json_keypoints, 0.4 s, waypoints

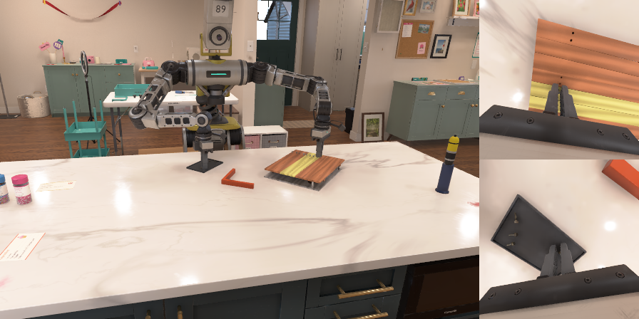R 377 -111 15, 0 0 -100, 99 15 0, 8. L 442 399 59, 0 -1 -100, 69 -72 0, 6. Base. Camera 1789 -300 559, -91 22 -34, 23 97 2
{"right": {"points": [377.0, -111.4, 135.0, 363.4, -113.4, 15.0, 391.2, -109.1, 15.1]}, "left": {"points": [442.1, 399.3, 178.8, 450.6, 389.2, 58.9, 432.7, 408.1, 58.8]}, "base": [0.0, 0.0, 0.000]}

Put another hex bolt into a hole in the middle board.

{"right": {"points": [379.0, -130.6, 135.0, 364.6, -132.5, 15.0, 393.3, -127.8, 15.0]}, "left": {"points": [441.7, 398.6, 178.0, 448.3, 391.1, 58.0, 434.6, 405.8, 58.0]}}
